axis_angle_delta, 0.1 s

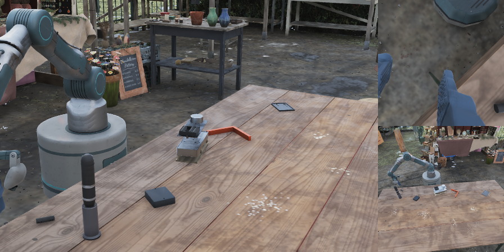R 180 -558 38, -6 22 -97, 87 49 6, 62. Base. Camera 1200 -1309 703, -45 82 -34, 87 49 1

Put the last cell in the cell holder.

position: 0.5 0.2 0.1; rotation: -0.40 -0.61 0.69 0.7
base: 0.0 0.0 0.0
